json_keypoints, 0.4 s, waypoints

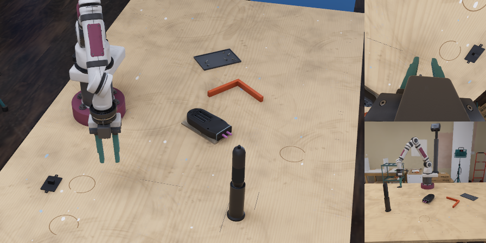R 157 -304 89, 2 1 -100, -96 -28 -2, 30. Camera 686 -1460 1160, -21 77 -60, 96 26 -1
{"arm": {"points": [155.5, -305.4, 209.4, 181.3, -297.4, 89.8, 133.6, -311.5, 89.0]}}

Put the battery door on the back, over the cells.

{"arm": {"points": [0.8, -354.3, 176.0, 25.2, -353.9, 55.9, -24.5, -355.1, 56.1]}}
